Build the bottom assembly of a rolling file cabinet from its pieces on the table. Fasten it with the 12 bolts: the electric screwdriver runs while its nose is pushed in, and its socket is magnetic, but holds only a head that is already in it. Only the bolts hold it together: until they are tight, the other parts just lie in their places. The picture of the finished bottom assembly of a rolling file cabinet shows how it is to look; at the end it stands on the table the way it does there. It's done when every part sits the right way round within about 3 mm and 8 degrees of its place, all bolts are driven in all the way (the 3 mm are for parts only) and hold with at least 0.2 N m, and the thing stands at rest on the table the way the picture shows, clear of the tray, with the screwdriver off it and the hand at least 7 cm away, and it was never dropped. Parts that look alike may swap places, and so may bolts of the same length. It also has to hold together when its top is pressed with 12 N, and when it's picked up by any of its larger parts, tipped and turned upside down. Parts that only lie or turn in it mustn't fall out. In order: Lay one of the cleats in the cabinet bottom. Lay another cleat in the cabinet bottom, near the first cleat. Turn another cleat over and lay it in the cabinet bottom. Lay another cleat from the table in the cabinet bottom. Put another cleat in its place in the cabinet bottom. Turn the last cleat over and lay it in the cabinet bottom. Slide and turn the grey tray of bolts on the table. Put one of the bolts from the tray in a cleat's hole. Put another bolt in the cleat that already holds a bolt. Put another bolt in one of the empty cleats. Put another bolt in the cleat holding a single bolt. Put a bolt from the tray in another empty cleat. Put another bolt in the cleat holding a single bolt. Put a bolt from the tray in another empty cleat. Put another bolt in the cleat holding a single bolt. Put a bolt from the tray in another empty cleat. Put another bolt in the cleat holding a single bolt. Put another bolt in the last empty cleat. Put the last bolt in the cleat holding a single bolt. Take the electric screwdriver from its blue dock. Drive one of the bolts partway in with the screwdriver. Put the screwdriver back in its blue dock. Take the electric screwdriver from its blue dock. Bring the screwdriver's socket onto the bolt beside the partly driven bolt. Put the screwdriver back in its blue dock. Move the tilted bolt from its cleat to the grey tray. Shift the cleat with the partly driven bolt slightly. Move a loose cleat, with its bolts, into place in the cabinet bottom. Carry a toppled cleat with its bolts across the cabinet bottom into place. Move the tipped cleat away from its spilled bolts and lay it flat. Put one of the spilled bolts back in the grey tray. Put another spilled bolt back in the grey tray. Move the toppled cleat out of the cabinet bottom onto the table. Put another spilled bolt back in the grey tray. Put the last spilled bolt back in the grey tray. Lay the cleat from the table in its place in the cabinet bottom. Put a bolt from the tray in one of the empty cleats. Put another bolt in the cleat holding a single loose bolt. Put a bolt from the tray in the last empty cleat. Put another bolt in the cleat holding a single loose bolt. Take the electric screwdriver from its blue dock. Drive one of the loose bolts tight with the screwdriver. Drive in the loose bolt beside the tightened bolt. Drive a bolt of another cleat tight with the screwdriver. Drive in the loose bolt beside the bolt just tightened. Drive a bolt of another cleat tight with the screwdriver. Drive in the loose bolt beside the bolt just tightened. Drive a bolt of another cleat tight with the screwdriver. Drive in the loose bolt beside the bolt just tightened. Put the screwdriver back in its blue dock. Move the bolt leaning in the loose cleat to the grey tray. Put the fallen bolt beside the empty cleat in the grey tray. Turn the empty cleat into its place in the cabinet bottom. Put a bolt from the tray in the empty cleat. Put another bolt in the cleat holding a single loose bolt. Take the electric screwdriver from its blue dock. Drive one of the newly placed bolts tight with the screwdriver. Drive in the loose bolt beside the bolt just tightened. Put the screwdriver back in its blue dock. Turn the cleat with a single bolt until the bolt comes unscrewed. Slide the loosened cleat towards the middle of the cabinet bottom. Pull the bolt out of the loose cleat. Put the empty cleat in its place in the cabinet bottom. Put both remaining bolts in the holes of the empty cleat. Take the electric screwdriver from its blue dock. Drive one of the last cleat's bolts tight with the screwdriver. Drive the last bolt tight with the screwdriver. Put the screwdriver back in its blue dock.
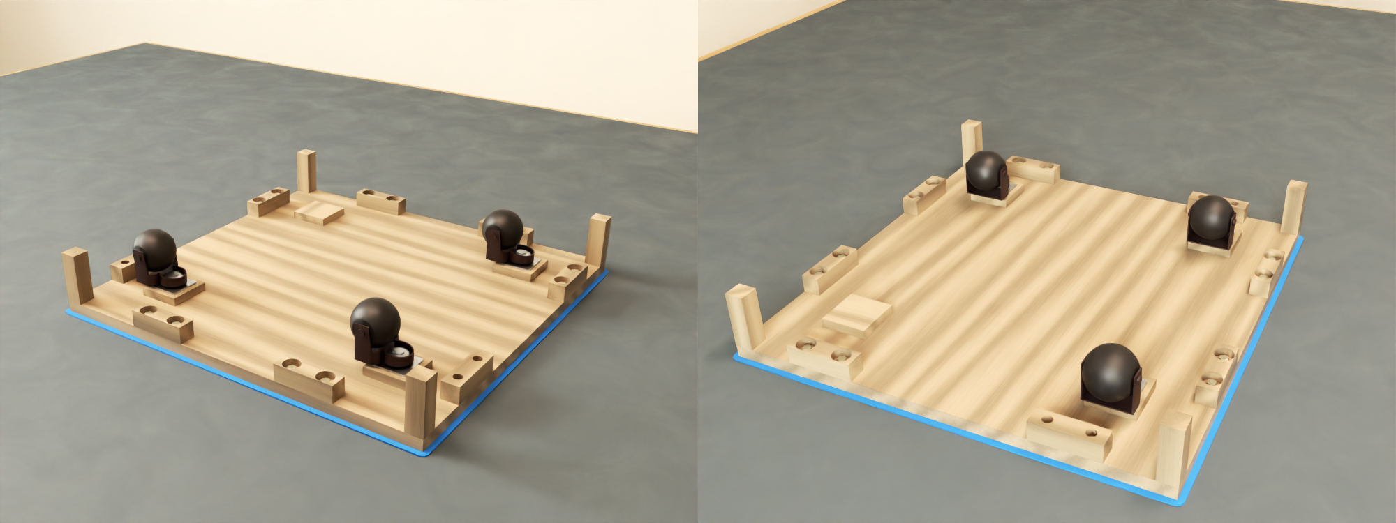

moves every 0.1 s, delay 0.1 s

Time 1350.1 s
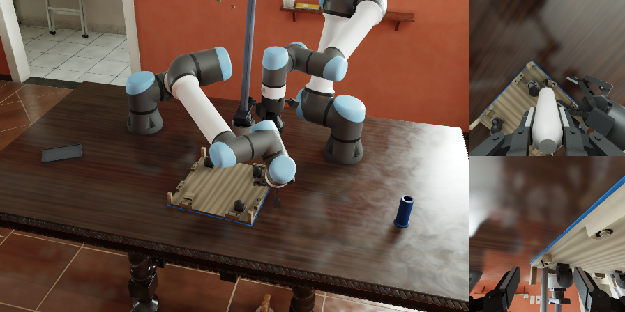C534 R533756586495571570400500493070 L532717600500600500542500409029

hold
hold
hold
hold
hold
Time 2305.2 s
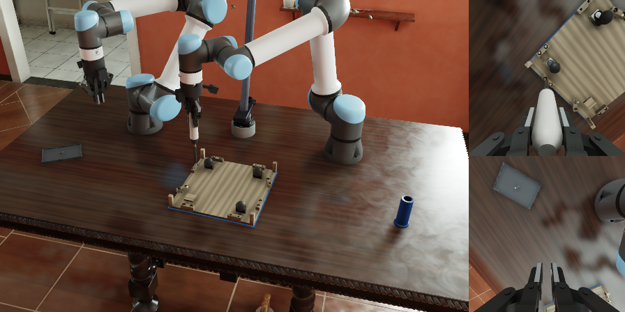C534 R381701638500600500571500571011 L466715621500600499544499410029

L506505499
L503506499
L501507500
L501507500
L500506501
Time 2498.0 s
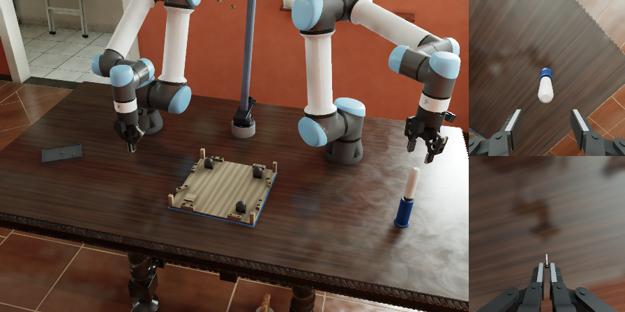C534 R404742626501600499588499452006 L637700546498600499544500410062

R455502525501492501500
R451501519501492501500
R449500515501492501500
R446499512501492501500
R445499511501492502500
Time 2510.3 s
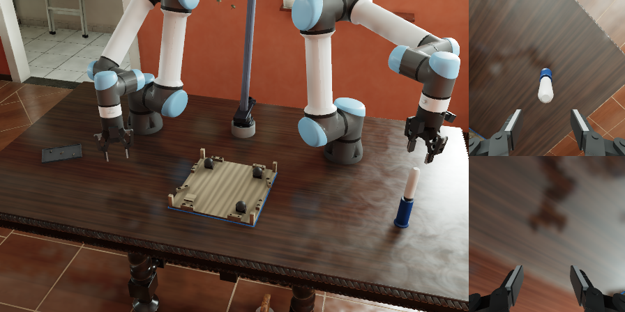C534 R401748612505598481595501531062 L637700546498600499544500410062

R549503477496494498500
R549504477495495497500
R550505477495495497500
R551506478496494497500
R550507479496494497500
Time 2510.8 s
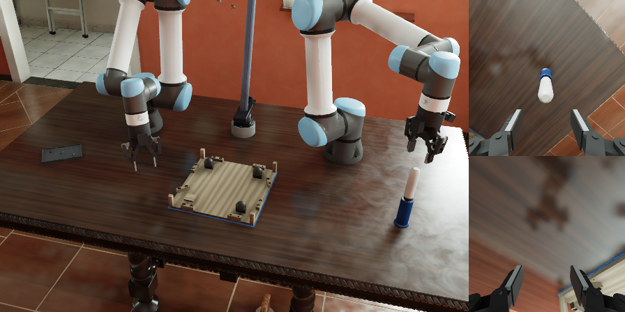C534 R428750600510596476591501541062 L637699546498600499544500410062

R549508479496495497500
R549508479496495497500
R545508481496495497500
R537507484496496498500
R527505487497497498500
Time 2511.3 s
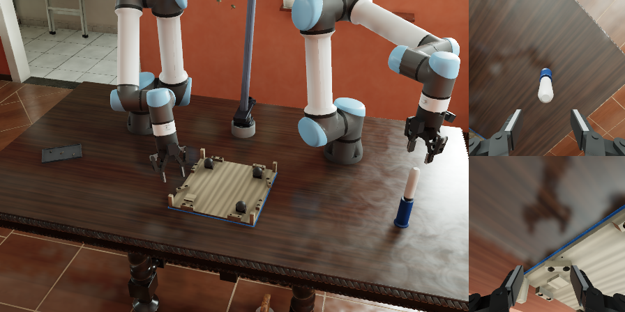C534 R450754591515595472588501548062 L637699546498600499544500410062

R518503491498497498500
R509501494
hold
R501500499
hold
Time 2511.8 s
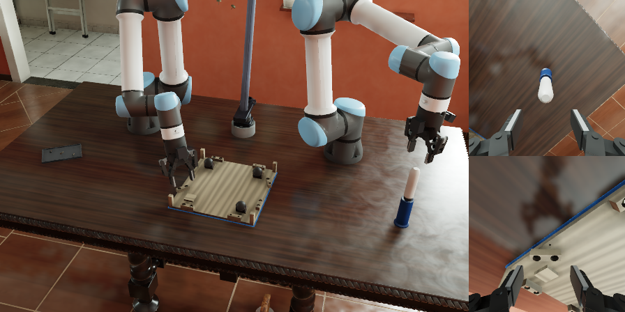C534 R457755588517594470586500551062 L637700546498600499544500410062

R500500500
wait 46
R500501500
R499504500
R499507499
R499510499
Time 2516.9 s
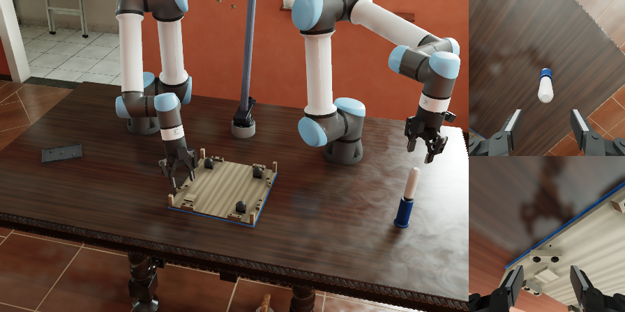C534 R457756587517594470586500551062 L637700546498600499544500410062

R499511499
R500510500
R500508501
R500505500
hold
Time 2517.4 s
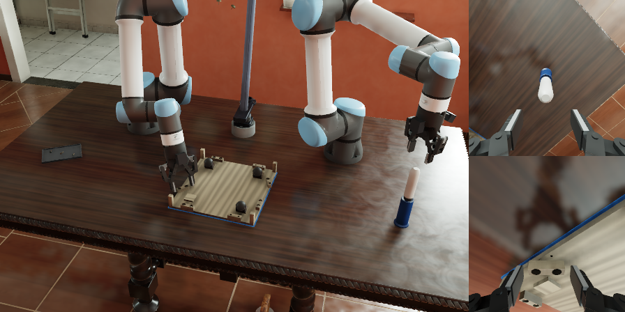C534 R457761587517594470586500551062 L637700546498600499544500410062

hold
R499500500500500500472
hold
R500500500
hold
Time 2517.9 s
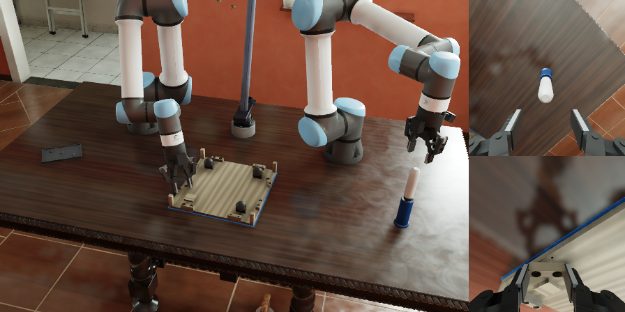C534 R456761587518594470586500551045 L637700546498600499544500410062

hold
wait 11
R500498500
R500495500
R500492500500499500500
R500491500500497500500
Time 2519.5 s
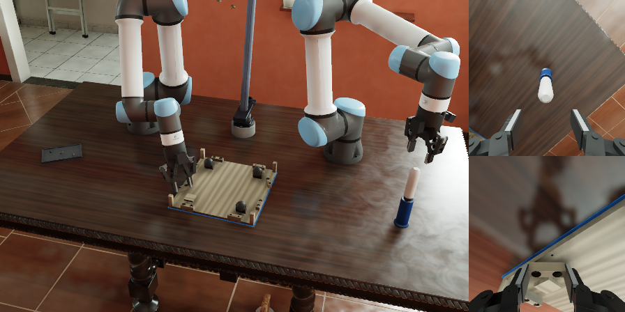C534 R456759587517594470586500551045 L637700546498600499544500410062

R500491500500493500500
R500492500501490500500
R500495500500487500500
R500498500500485500500
R500500500500483500500
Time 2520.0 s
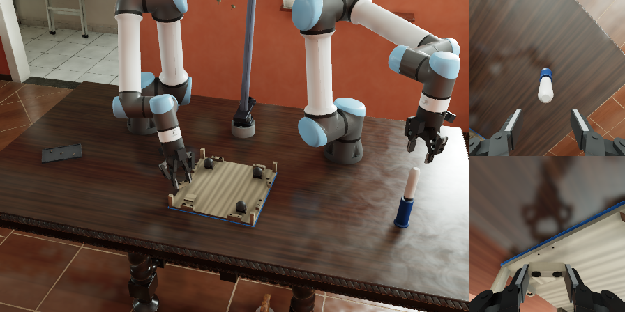C534 R456756587523594474574501567045 L637700546498600499544500410062

R500500500500483500500
R501500500500483499500
R500500501501484500500
R500500501501485500500
R500500500500488500500
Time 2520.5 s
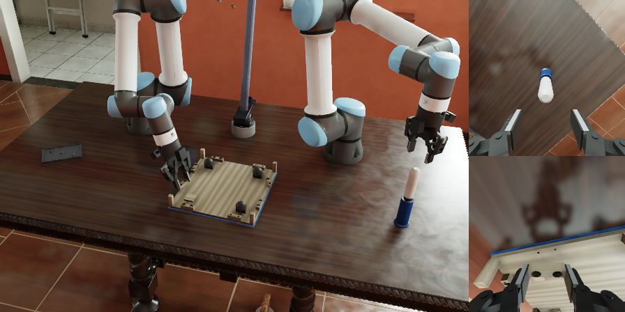C534 R457756588530594483550500587045 L637700546498600499544500410062

R500500500500492500500
R500500500500495500500
hold
R500500500500499500500
hold
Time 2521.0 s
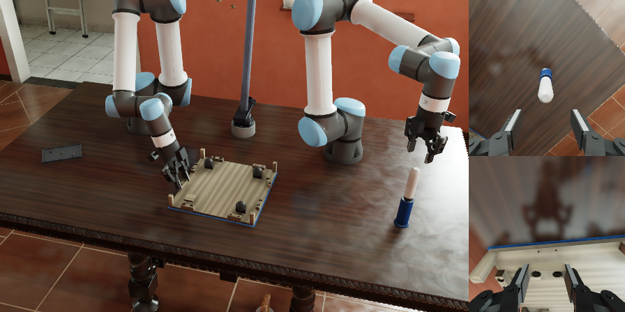C534 R457756588531594485542500591045 L637700546498600499544500410062

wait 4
R500502500
R500504500
R500505500
R500505500
R500505500
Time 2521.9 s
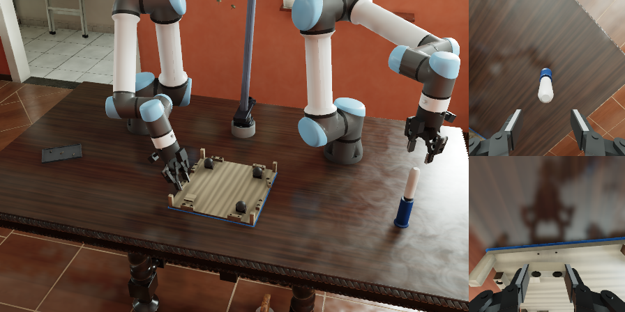C534 R457758588531594486542500591045 L637700546498600499544500410062

R500505500
R500505500
R500506500
R500506500
R500505501
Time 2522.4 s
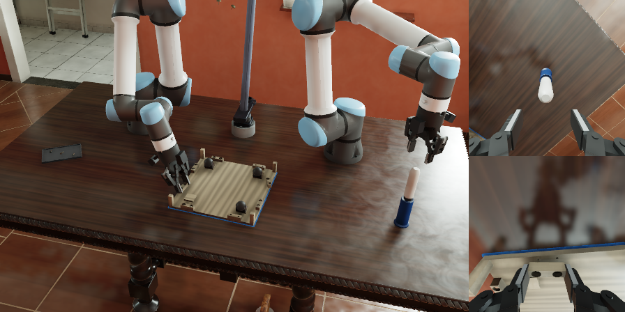C534 R457761587531594486542500591045 L637700546498600499544500410062

R500503500
R500500500
hold
hold
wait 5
R500500500500500500516
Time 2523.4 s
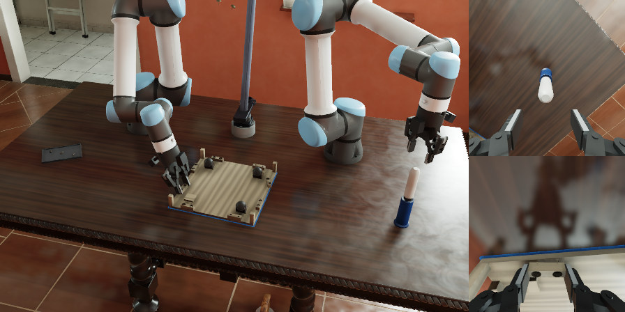C534 R457761588531594485542500591045 L637700546498600499544500410062

hold
hold
hold
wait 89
R500500500500500500472
hold
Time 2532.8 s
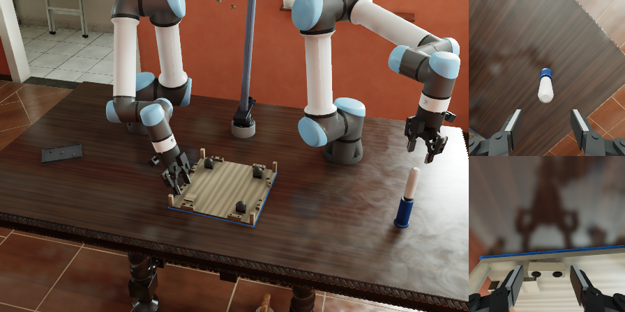C534 R457761588531594486542500591061 L637700546498600499544500410062

hold
hold
hold
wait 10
R500498500
R500497500
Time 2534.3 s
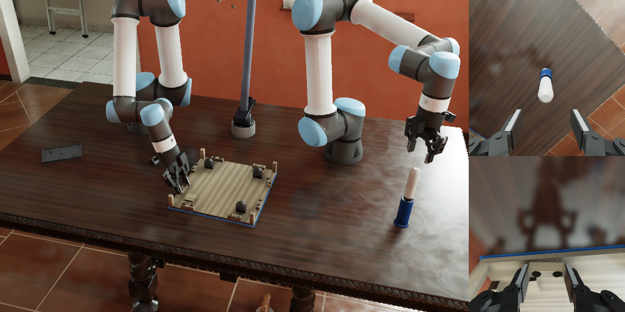C534 R457761588531594486542500591045 L637700546498600499544500410062

R499494500500498500500
R498492501500496500500
R498491501500495500500
R498493502500495500500
R498495502500495500500
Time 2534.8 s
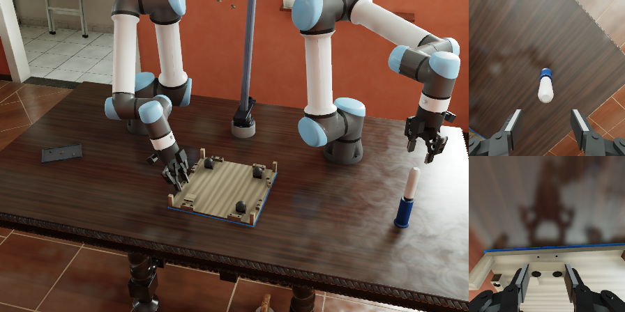C534 R456758588532594487536500593045 L637700546498600499544500410062

R498497501500496500500
hold
R500499500
hold
hold
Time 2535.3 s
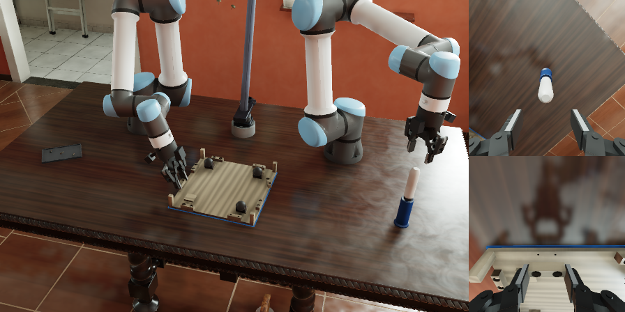C534 R455757588532594488532501595045 L637700546498600499544500410062

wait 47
R500502500
R500504500
R500506500
R499506500
R499505500
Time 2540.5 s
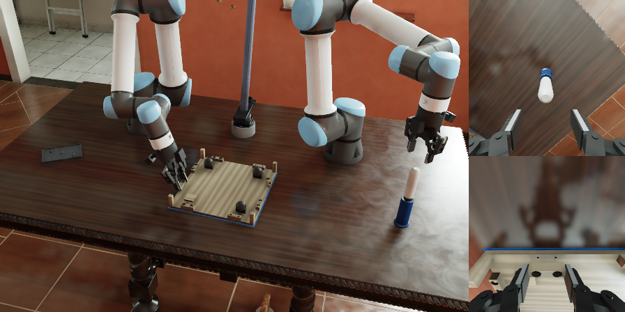C534 R455759588532594489532500595045 L637700546498600499544500410062

R500505500
R500505500
R500505500
R500505500
R500505500
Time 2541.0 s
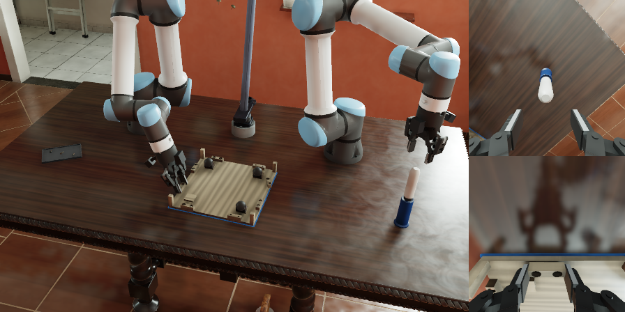C534 R455761588532594489532500595045 L637700546498600499544500410062

R500503500
R500500500
hold
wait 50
R500500500500499500514
R500500500500499500509
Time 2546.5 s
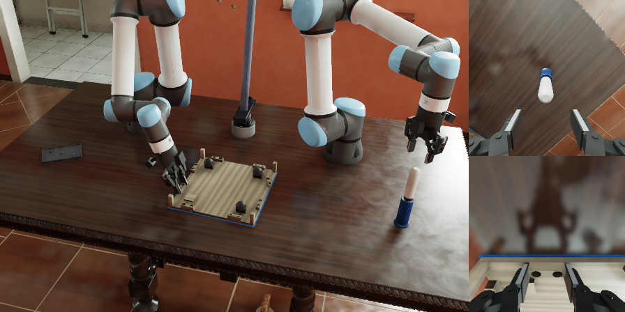C534 R455761588533594489532501595047 L637700546498600499544500410062

hold
hold
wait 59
R500498500
R500495500
R499489501501501501500
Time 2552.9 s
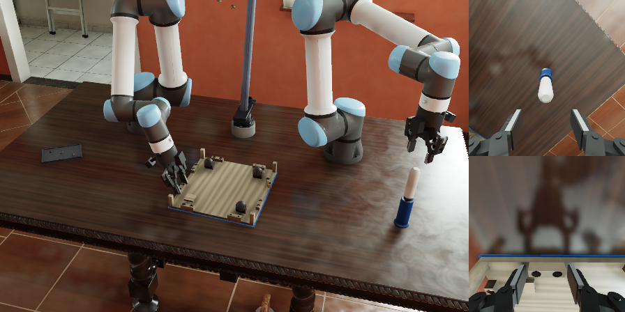C534 R455761588533594489531501595055 L637700546498600499544500410062

R497483502501503503471
R491479503502505505500
R483478506503507507500
R475482511504509510500
R468488516506511512500
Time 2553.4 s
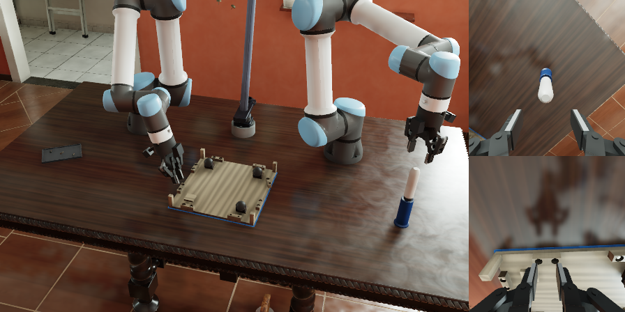C534 R450751591524597489540501592026 L637700546498600499544500410062

R461494518507512513500
R457498518508513513500
R456500519509513513500
R457500521509513513500
R457500521510513513500
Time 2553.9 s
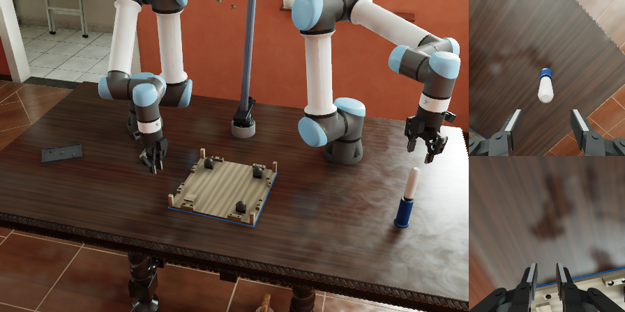C534 R428749601500600500560500580026 L637700546498600499544500410062

R456500519511513512500
R455500519511513512500
R455500520511513512500
R456500521512512511500
R457501521513512510500
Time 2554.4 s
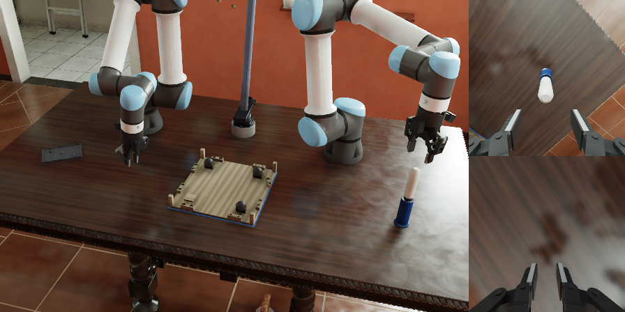C534 R405749612483596520577500564026 L637700546498600499544500410062

R458502521513513509500
R457503523513513509500
R457503523513512508500
R458502522514512507500
R458501521514513507500
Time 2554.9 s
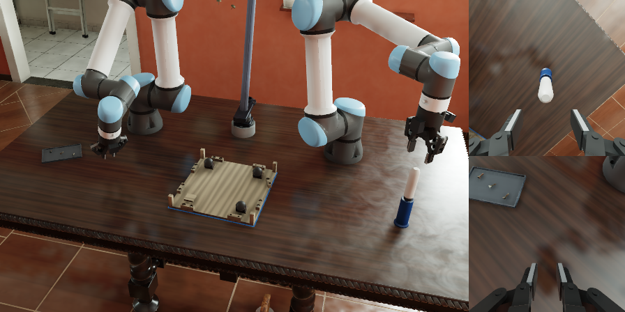C534 R382750624478586546590500544026 L637700546498600499544500410062

R457501521514513507500
R456501522515513506500
R455500522516512504500
R458503520515512504500
R462508517515512503500
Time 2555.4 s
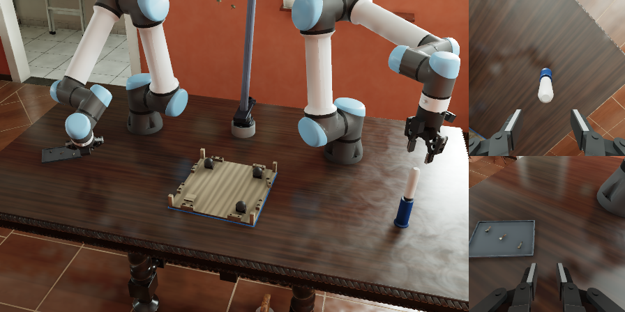C534 R359750635485569571598500521026 L637700546498600499544500410062

R469512514514511502500
R475514512512510502500
R484514508509507501500
R491512504507504501500
R496507502504502501500
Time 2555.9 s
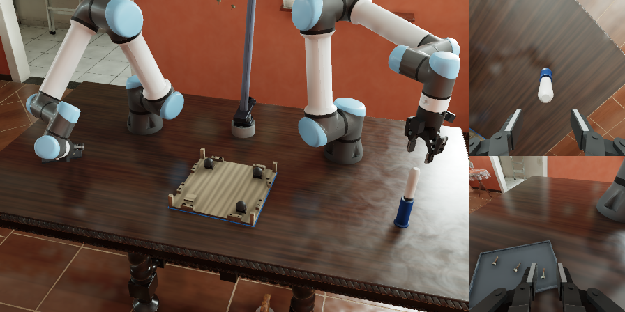C534 R346756642497552585600500503026 L637700546498600499544500410062

R499504501
R500501500
hold
hold
hold
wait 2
